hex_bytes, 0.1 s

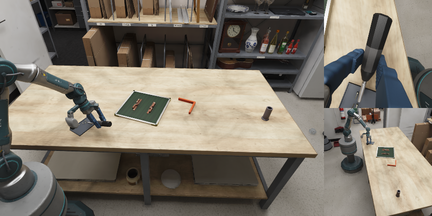R -368 853 871, 39 91 -13, -47 7 -88, 32. Base. Camera 926, 1 63 77, 100 -1 0

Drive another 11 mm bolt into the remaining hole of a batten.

7D4804820800800800FE2800800800
